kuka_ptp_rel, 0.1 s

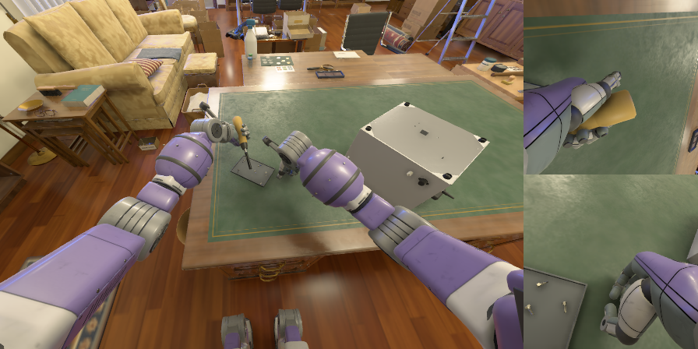R joints 57 23 -44 93 17 -91 90, 531 -118 13, -7 32 -95, 67 -69 -28, 1, tips 17 35 107, 18 59 108, 6 43 74, -10 41 66. L joints 68 8 -33 61 45 -46 131, 706 -18 111, 55 -83 -8, -24 -25 94, 0, tips 65 -96 79, 21 -32 81, 5 -27 65, -12 -29 60. Torso joints 431. Base. Head -5 54. Camera 160 -7 543, 59 -5 -81, -9 -100 0

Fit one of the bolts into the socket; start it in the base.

R: GRIP(1.1)
L: PTP_REL {A1 0.99, A2 1.66, A3 1.11, A4 -0.49, A5 3.98, A6 -1.03, A7 -3.03}
